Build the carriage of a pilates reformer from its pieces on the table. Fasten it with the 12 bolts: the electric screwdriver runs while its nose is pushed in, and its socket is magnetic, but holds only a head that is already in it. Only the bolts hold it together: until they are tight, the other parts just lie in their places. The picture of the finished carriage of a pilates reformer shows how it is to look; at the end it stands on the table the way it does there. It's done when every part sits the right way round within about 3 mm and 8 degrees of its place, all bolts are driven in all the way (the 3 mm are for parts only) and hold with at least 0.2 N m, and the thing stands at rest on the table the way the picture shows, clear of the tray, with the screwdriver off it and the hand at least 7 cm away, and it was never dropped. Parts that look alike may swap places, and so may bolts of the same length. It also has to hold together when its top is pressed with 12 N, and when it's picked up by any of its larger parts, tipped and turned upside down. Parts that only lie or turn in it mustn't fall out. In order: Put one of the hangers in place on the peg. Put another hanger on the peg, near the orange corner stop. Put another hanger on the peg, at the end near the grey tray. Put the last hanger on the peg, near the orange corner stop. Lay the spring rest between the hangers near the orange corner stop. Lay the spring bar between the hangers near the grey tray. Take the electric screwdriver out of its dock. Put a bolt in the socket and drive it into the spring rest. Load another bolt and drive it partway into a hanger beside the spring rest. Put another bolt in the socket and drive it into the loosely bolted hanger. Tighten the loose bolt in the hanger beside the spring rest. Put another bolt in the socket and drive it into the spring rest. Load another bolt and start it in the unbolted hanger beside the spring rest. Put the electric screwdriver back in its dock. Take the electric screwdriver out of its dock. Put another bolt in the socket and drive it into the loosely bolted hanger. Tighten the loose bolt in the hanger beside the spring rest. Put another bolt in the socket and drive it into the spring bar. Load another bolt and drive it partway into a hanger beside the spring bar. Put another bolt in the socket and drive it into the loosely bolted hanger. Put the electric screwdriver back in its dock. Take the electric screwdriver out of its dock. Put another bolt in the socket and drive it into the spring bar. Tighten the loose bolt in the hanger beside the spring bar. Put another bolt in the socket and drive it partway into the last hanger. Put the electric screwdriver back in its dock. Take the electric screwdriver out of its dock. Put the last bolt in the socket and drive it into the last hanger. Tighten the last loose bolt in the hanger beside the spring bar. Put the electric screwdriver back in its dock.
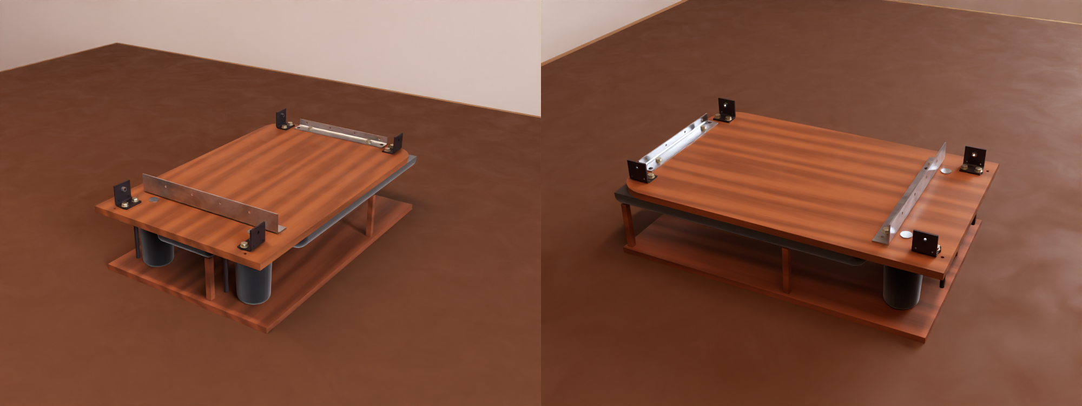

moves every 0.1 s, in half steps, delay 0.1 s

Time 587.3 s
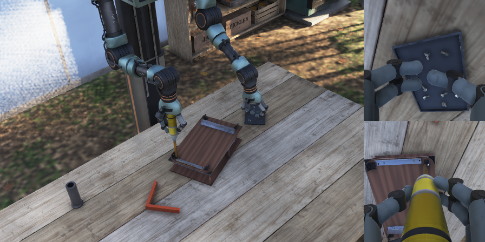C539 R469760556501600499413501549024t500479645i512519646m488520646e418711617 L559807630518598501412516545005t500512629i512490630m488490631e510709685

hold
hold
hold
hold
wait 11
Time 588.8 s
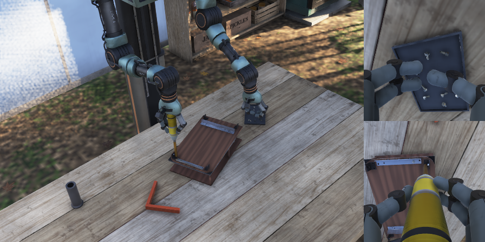C539 R469760556501600499413501549024t500479645i512519646m488520646e418711617 L559807630518598501412516545005t500512629i512490630m488490631e510709685

hold
hold
hold
hold
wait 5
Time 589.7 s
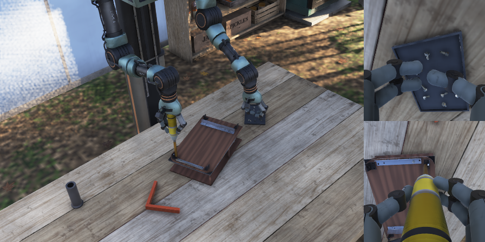C539 R469760556501600499413501549024t500479645i512519646m488520646e418711617 L559807630518598501412516545005t500512629i512490630m488490631e510709685

hold
hold
hold
hold
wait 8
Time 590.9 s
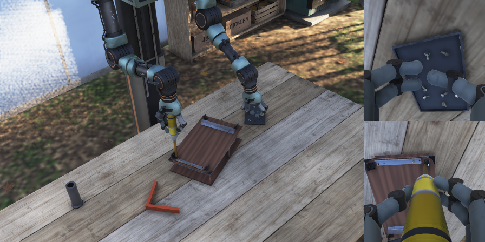C539 R469760556501600499413501549024t500479645i512519646m488520646e418711617 L559807630518598501412516545005t500512629i512490630m488490631e510709685

hold
hold
hold
hold
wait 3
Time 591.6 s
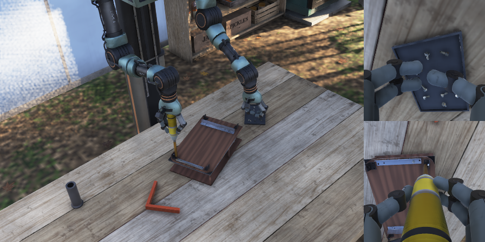C539 R469760556501600499413501549024t500479645i512519646m488520646e418711617 L559807630518598501412516545005t500512629i512490630m488490631e510709685

hold
hold
hold
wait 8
L500504500
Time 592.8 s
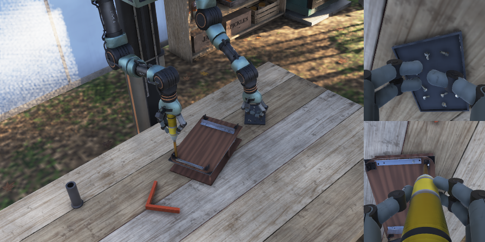C539 R469760556501600499413501549024t500479645i512519646m488520646e418711617 L559807630518598501412516545005t500512629i512490630m488490631e510709685

L499518497
L499524497501502498500
L498522499
L497516501500500500500
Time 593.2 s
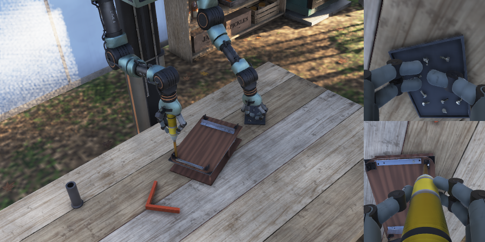C539 R469760556501600499413501549024t500479645i512519646m488520646e418711617 L559811629519598502413516546005t500512629i512490630m488490631e513707682

L499512502
L499508502t500494500i500505500m500505500
Lt500495500
Lt500496501i500505500m500505500
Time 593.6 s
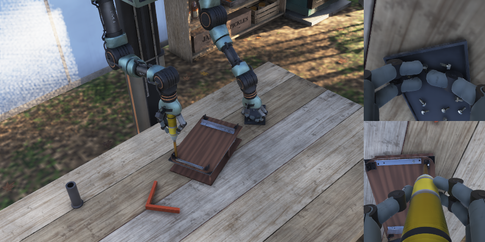C539 R469760556501600499413501549024t500479645i512519646m488520646e418711617 L559814629519598502413516546000t500508628i512492630m488492631e516706679

Lt500501500i500501500m500501499
Lt500499499i500502499m500502498
Lt500496498i500503499m500504498
Li500503498m500504498
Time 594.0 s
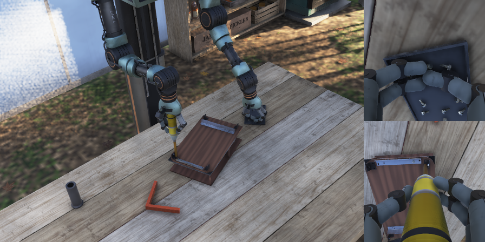C539 R469760556501600499413501549024t500479645i512519646m488520646e418711617 L559814629519598501413516546000t500506628i512495629m488495630e516706679

Lt500498500i500501500m500502500
hold
Li500501500
hold
